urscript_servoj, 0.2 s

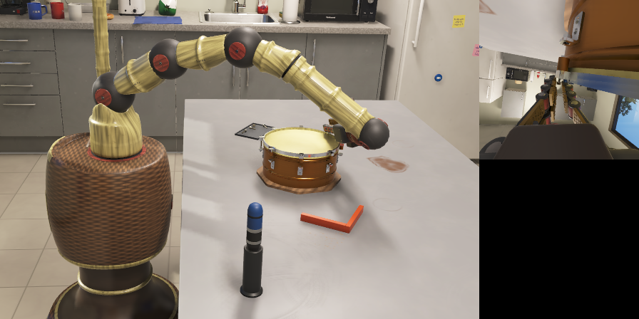R joints 24 57 8 58 57 108 35, 700 -54 142, -16 95 -26, -96 -21 -20, 10. Torso joints 64. Base. Camera 264 -1623 694, 9 92 -39, 100 -8 3
servoj([0.4190, 0.9952, 0.1480, 1.0069, 1.0004, 1.8800, 0.6085])
rq_move(235)
set_torso([0.064])
set_base([0.000, 0.000, 0.0000])

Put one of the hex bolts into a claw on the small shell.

servoj([0.4195, 1.0025, 0.1502, 1.0037, 0.9983, 1.8768, 0.6022])
rq_move(255)
